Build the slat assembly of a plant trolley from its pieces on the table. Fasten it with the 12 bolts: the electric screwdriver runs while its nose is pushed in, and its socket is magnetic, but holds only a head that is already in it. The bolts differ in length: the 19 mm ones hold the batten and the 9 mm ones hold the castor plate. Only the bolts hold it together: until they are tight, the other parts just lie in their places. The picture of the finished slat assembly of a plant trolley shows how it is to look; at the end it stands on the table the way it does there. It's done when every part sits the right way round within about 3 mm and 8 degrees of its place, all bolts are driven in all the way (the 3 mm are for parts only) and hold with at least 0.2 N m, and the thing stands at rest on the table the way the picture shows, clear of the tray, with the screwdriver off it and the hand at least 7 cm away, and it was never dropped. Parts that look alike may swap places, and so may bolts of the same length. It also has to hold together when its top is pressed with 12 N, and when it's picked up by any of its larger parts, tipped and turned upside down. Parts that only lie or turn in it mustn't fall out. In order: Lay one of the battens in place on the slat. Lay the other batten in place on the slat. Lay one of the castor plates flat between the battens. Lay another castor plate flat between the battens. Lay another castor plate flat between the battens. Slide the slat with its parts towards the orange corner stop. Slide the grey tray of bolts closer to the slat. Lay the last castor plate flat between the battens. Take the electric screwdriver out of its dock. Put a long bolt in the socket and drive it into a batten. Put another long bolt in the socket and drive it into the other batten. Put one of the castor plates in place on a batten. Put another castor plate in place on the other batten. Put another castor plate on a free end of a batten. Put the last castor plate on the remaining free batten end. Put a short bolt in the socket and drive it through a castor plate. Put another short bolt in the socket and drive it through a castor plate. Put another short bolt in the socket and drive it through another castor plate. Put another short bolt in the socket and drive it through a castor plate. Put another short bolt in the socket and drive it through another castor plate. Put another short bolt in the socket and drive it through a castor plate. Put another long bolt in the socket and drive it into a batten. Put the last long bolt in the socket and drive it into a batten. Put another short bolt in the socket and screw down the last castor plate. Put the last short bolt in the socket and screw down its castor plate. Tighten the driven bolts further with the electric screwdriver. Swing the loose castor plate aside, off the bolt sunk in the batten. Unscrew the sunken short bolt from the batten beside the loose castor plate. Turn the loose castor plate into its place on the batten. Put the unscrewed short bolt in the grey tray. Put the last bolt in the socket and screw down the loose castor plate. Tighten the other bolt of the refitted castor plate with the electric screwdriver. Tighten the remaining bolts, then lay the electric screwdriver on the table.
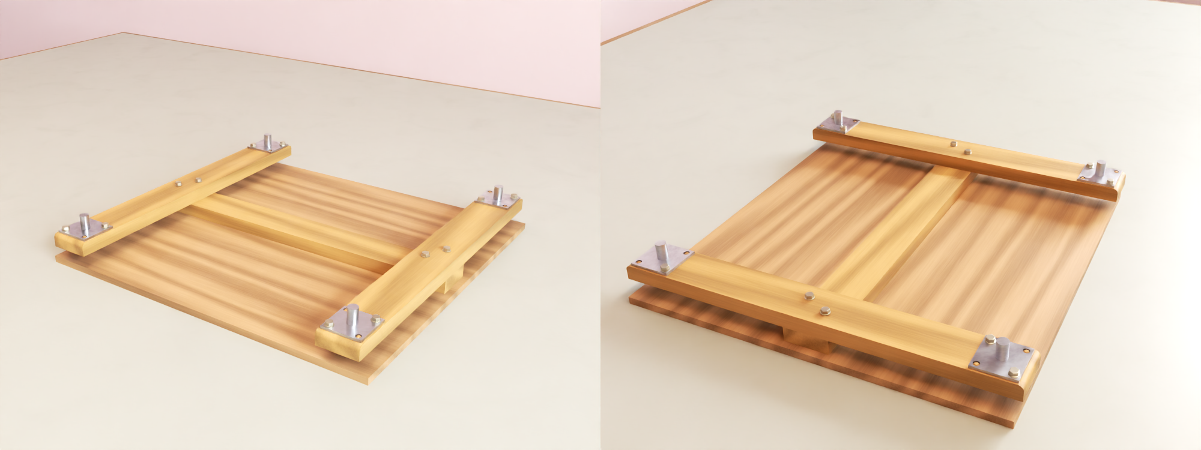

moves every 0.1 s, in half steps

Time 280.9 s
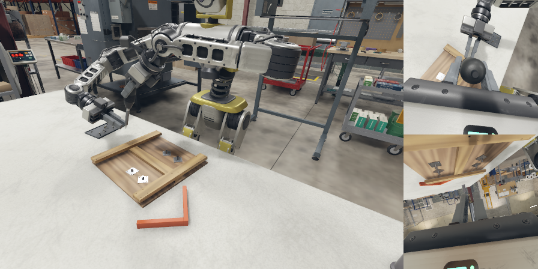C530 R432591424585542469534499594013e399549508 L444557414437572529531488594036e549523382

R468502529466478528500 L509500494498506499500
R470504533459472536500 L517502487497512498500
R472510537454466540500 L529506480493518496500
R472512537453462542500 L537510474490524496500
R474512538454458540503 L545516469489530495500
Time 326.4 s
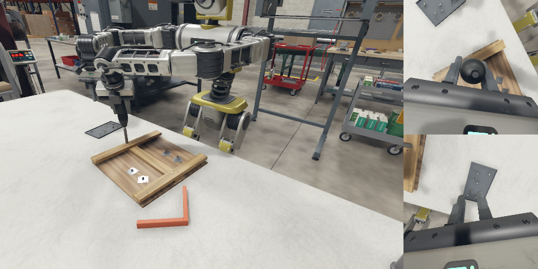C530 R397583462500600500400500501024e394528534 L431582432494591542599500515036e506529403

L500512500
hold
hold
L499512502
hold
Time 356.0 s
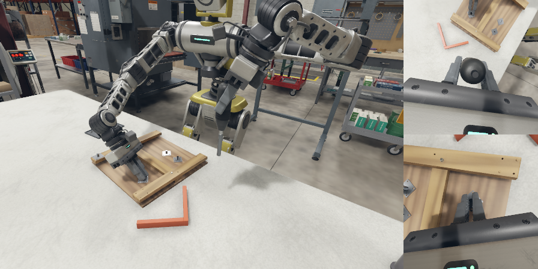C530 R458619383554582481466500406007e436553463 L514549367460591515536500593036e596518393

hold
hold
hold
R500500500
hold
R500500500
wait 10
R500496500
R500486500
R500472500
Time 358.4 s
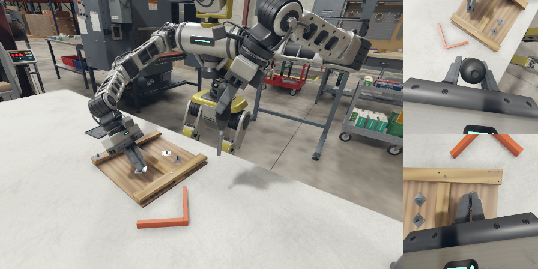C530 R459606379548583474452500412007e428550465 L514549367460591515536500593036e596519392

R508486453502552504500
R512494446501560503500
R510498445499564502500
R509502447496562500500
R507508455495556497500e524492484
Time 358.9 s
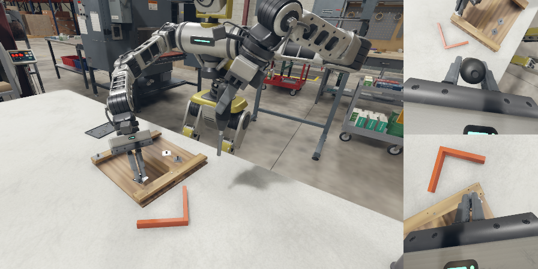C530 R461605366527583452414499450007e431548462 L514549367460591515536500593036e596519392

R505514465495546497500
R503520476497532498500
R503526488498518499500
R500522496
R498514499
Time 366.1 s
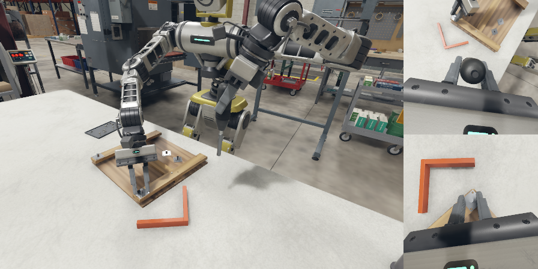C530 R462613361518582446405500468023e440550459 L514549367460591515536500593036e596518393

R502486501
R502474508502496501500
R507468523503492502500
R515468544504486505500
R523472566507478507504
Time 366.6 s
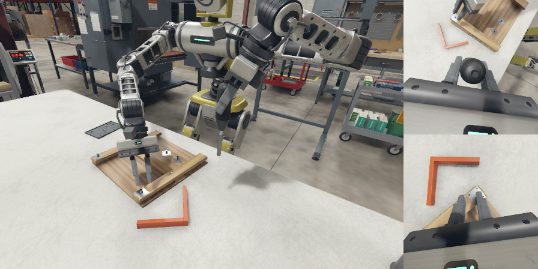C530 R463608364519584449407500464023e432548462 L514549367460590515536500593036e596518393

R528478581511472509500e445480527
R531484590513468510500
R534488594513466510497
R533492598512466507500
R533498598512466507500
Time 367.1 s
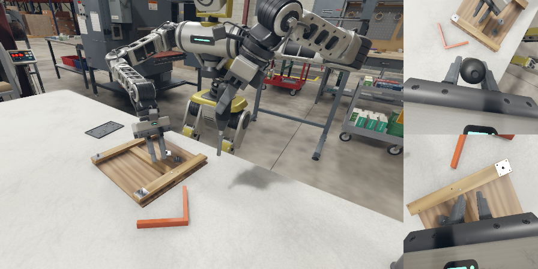C530 R471603386524589462420496441024e420544469 L514549367460590516536500593036e596518393

R534504596512464507500e474490519
R534510589511466505500
R529516582510470504500
R524520564508478503500
R517524545506484501500
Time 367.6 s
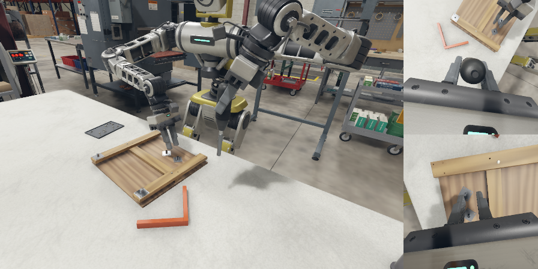C530 R480606411528594478441499419024e415544474 L514549367460591515536500593036e596519393

R507524523
R502520508502496501500
R499512502
hold
hold
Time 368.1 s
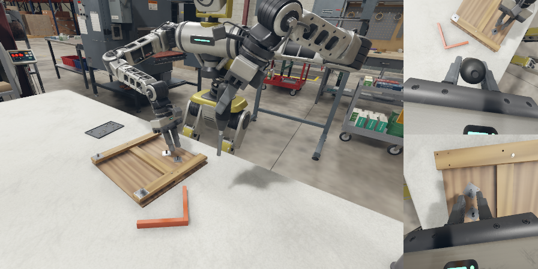C530 R481610414528594481445500417024e415546475 L514549367460591515536500593036e596519392

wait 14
R502504501
R503508499
R507518497
R509526496
R510530495
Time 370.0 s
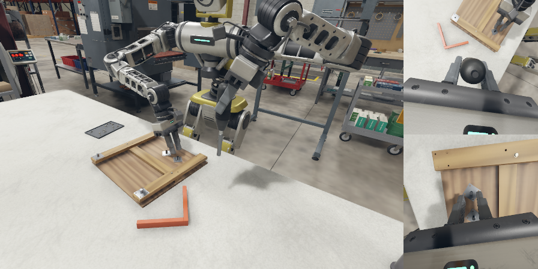C530 R482612414528594481445500417024e417548474 L514549367460591515536500593036e596519393

R509530494
R506526494
R505520496
R503512499
R502504501
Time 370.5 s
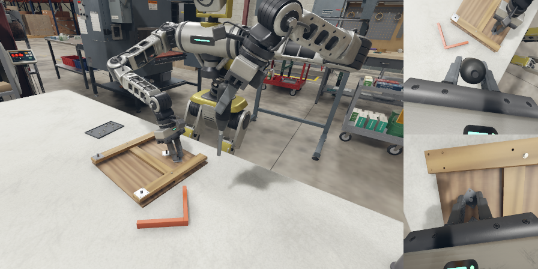C530 R484619413528594481445500417024e420551473 L514549367460591515536500593036e596519393

hold
R500500500498500499476
hold
R500500500500500500500
hold
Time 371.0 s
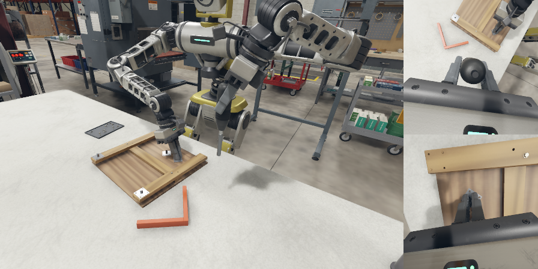C530 R484619413529594481445500417006e419551473 L514549367460591515536500593036e596519393

hold
hold
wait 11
R498494499
R498484499
R500470500e491478495
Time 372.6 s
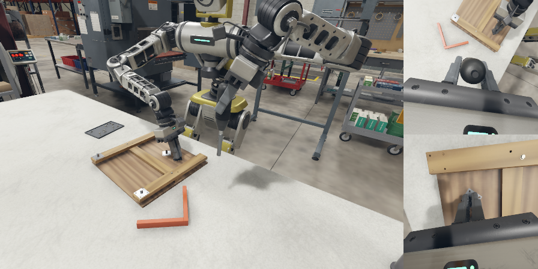C530 R484617412528594481445500417006e419551473 L514549367460591515536500593036e596519393

R503456502500498500500
R513448501500488500500
R530448497502474501500
R551460497502458501500
R571478495502442501500
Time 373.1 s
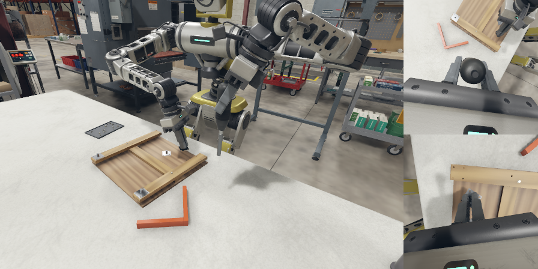C530 R492606412531594489465500406006e421544468 L514549367460591515536500593036e596519392

R578496496500436500500
R570510496498442499500
R552520499499458497500
R531526500499474497500
R514524500498488499500
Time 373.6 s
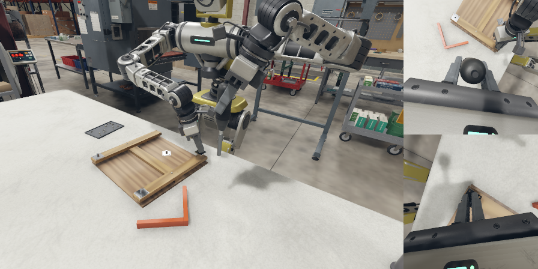C530 R506610411534594502505500400006e435546460 L514549367460591515536500593036e596519392

R504520500
R500512500
hold
hold
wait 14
R500504500
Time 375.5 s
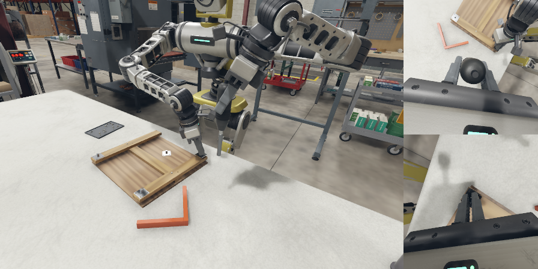C530 R506612411534594501505500400006e436548460 L514549367460591515536500593036e596519393

R500510500499502502500
R498510499
hold
R500502500
R503500502
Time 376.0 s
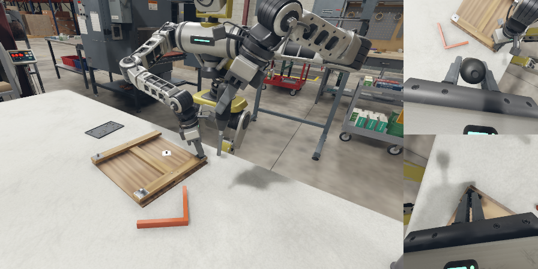C530 R506613411534594501504499400006e436549460 L514549367460591515536500593036e596519392

R502500504
R501500503
R499502502
R498502499
R498504499
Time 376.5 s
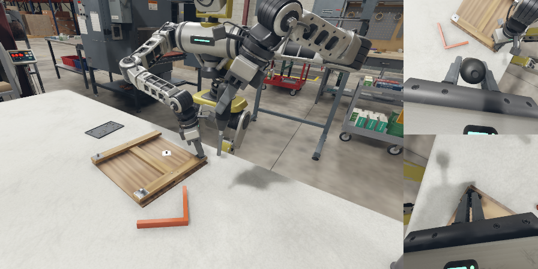C530 R506613411534594501504499400006e436549460 L514549367460591515536500593036e596519393

R500504500
hold
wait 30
R500504500500500500516
hold
hold
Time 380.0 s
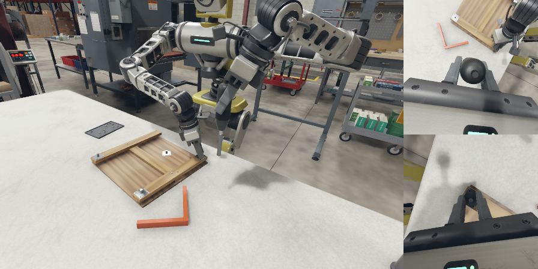C530 R506614411534594501504500400022e436549460 L514549367460591515536500593036e596519393

hold
R500498500
R500492500
R496482502499500502500
R487472506500500504500e486474496
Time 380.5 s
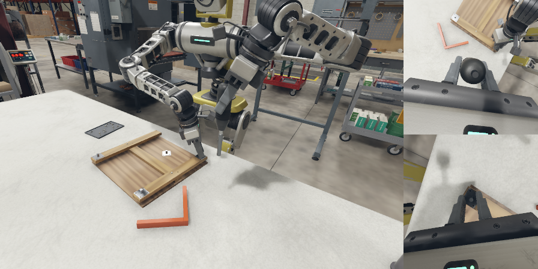C530 R506613411534594501504499400022e436548460 L514549367460591515536500593036e596519393

R471468508499498509504
R450468516499494513500
R430474525497492520500
R413482531497492524500
R407490532498490527500
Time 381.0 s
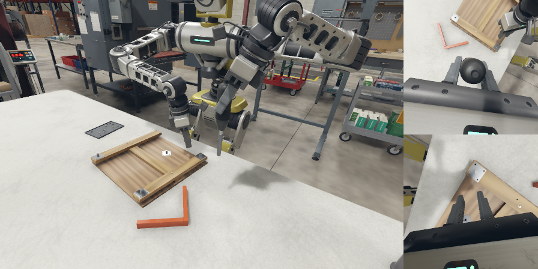C530 R491605416520598500509498400026e426539462 L514549367460590515536500593036e596519393

R410500531500490526500
R418508529500492523503e466474521
R434516523500494519500
R457520513500494512494
R480522506
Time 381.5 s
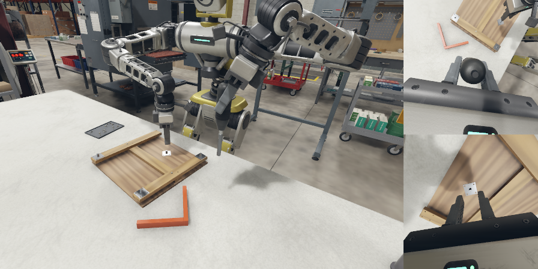C530 R472607423501600500517500401027e418534468 L514549367460591515536500593036e596518393

R493518503501500503500
R499510502
hold
hold
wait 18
R500502500
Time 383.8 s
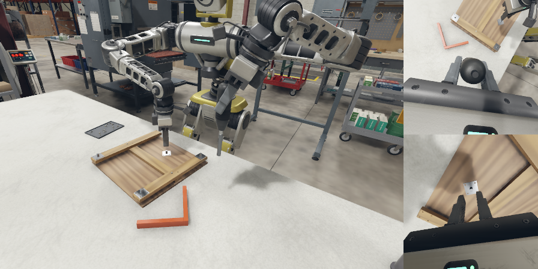C530 R471610423500600500517500401024e418536468 L514549367460591515536500593036e596518393

R500506500
R500512500
R498520499
R499528497
R501534498
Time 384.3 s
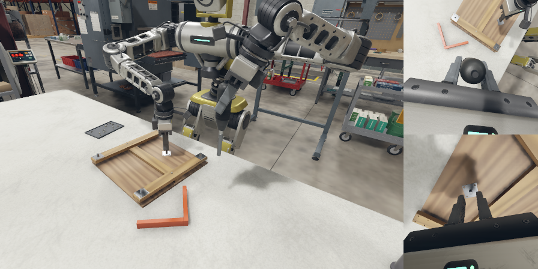C530 R471615423500600500517500401024e419538468 L514549367460591515536500593036e596518393

R503534499
R502526501
R502516501
R500508500
hold
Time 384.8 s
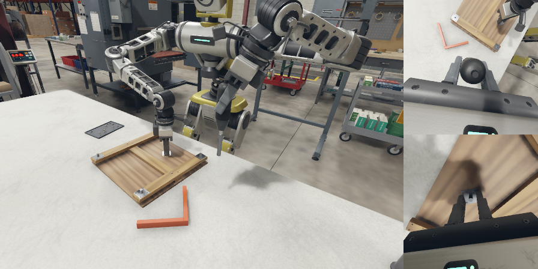C530 R471620423500600500517500401024e420541468 L514549367460591515536500593036e596518393

R500500500
R500500500500500500477
hold
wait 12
R500498500
R500492500
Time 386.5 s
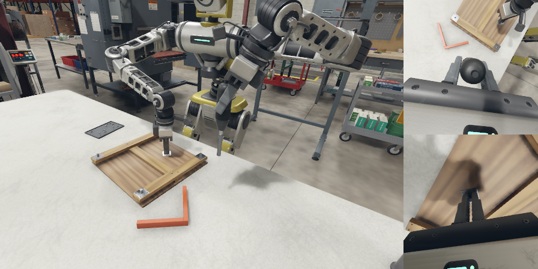C530 R471620423500600500517500401007e420541468 L514549367460591515536500593036e596518393

R500480500
R502466501
R500456504500498500500
R492450516500490500500
R482454529500482500500e470464519
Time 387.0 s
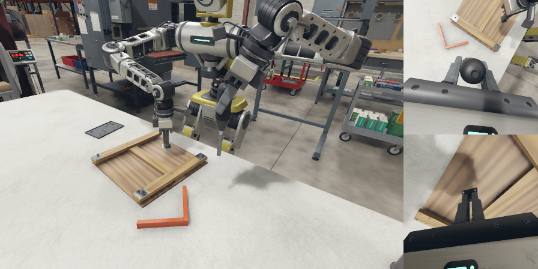C530 R471612423500600500518500402007e417537469 L514549367460591515536500593036e596518393

R473466547500472500500
R468478560500464500500
R463490571502456501500
R463496576502452501500
R463504578500452500500
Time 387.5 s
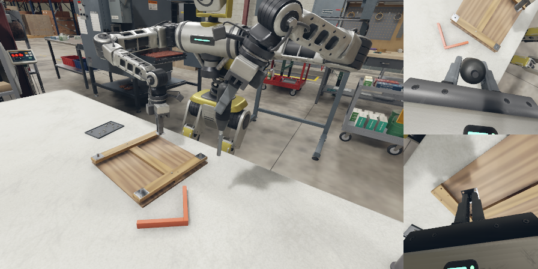C530 R462606440500600500552500415007e406530480 L514549367460590516536500593036e596518393

R464508574501456498500
R469516561503464499500
R477522545502474501500
R488524528500484500500
R494522513500492500500
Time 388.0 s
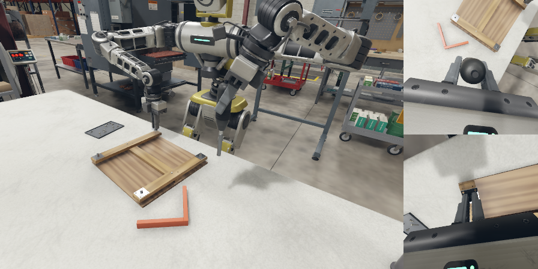C530 R456609454500600500574500433007e399530493 L514549367460591515536500593036e596518393

R497518505
R499512502
hold
hold
hold
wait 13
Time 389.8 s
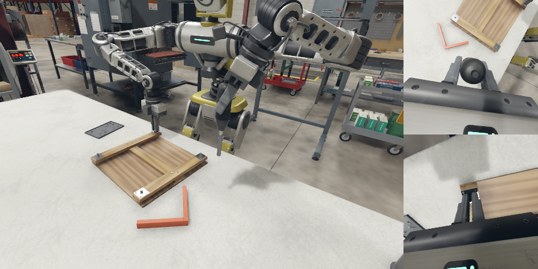C530 R455612455500600500575500434007e400532493 L514549367460591515536500593036e596518393

R500504500
R500508500500498500500
R498510499
hold
hold
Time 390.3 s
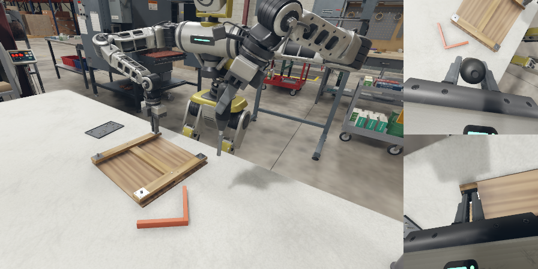C530 R455614455500600500576500435007e400532493 L514549367460591515536500593036e596518393

R502500501e501494494
R501502503
R500502504
R498502503
R497502501
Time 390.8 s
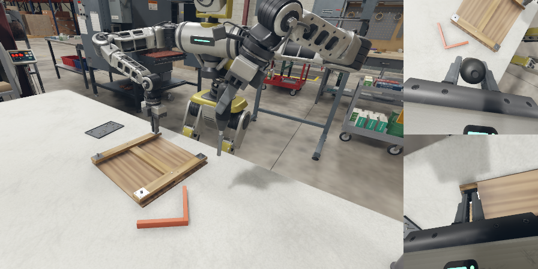C530 R455614455500600500576500435007e400532492 L514549367460591515536500593036e596519392

R500504500
R500504500
R500506500
hold
hold
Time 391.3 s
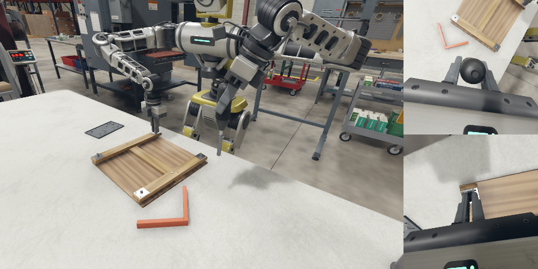C530 R455614455500600500576500435007e400532492 L514549367460591515536500593036e596519392

hold
hold
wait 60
R500506500500500500516
hold
R500504500
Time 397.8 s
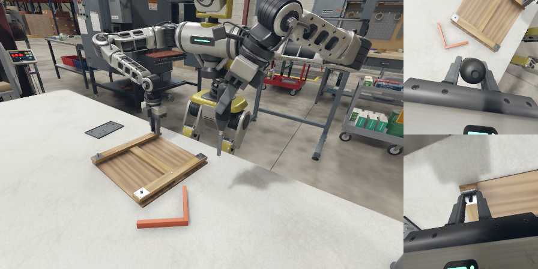C530 R455615455500600500576500435023e400532492 L514549367460591515536500593036e596519392

hold
R500500500
R499492502
R496484502500502500500
R488474504499508502503
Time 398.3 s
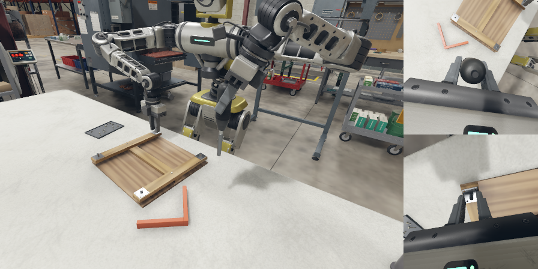C530 R455613455500600500575500434023e399531493 L514549367460591515536500593036e596519392

R473472509500514500496
R455474517500524500500
R439480523500534500489
R424486528500542500500
R414492529500546500485
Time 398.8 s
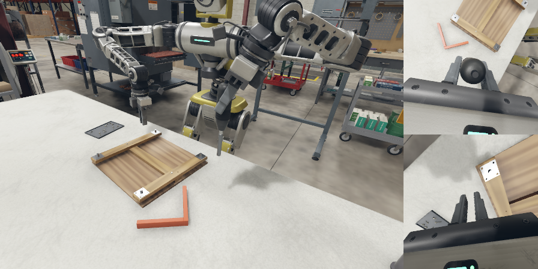C530 R441607460500600500557500418015e394527508 L514549367460590515536500593036e596519392

R411496530500548500500
R411500530500548500500
R413504531500548500500e500490575
R415506532502548501500
R416510530502546501500
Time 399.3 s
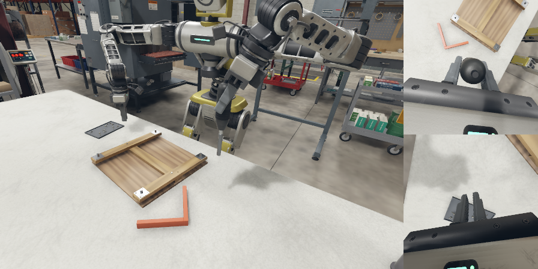C530 R416608469500600500511500401011e393524530 L514549367460591515536500593036e596518393

R415514527500546500503
R415516527500546500500
R421520529500544500500
R435526526499536502496
R452528520499526502500
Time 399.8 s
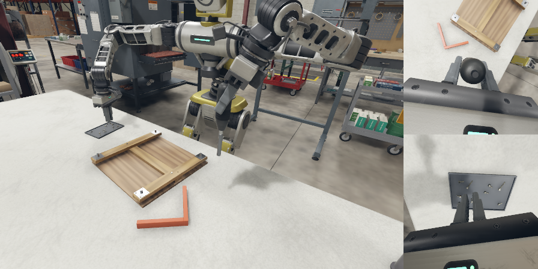C530 R396613476500600500474500404009e395525540 L514549367460591515536500593036e596518393

R469528512500516500500
R482526506500508500500
R493520503
R499512502
hold
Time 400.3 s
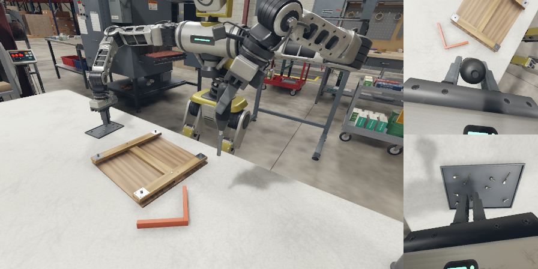C530 R393618478500600500469500405009e395527540 L514549367460591515536500593036e596518393

hold
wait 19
R500506500500502500500 L495498504500502500500
R500514500500504500500 L488498509500504500500
R499516502 L471496520500512504500
R500514500 L456496529500520507500
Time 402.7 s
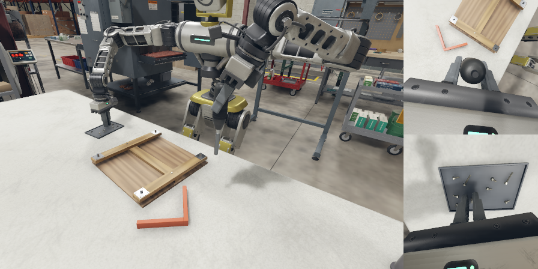C530 R393620478500600500467500406009e395528539 L511549369460590517540501592036e595518392

R500510500 L443494540501526510500
R500506500 L432492545501530510500
R500504500 L429492550501532510500
R500504500500500500491 L428494552500534512500
L431496551500534512500
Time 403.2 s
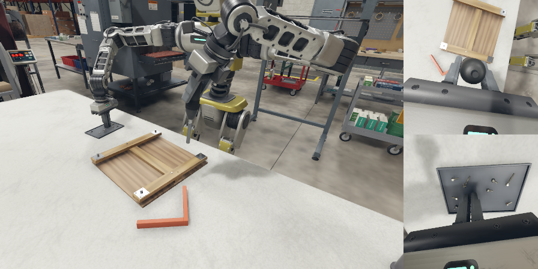C530 R393622478500600500467500406004e395528538 L495548380459587528561504579036e583520386

L430496548502532513500e443500481
L430498548503532511500
L429500550500534512500
L429504550500534512500
L426506551500532512500
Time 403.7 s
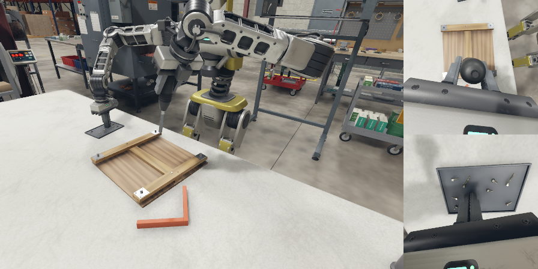C530 R393622478500600500467500406002e395528538 L475548394461582542583512554036e565521382

L428510552501532510500e425508496
Re499500497 L431514551500532512500
L432514550500532512500
L432514550502534513500
L437514545501530510500
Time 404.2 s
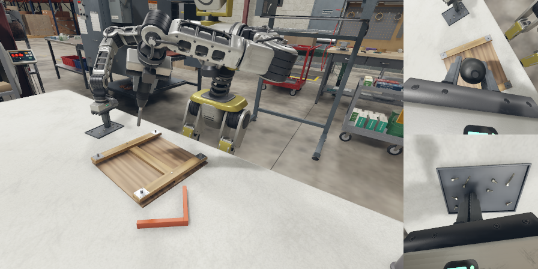C530 R393622478500600500467500406002e395527538 L458552407467578552593520530036e544524383

L443510540502526508500
L459506529500518507500
L475504518500512504500
L489502507501506503500
L496500502
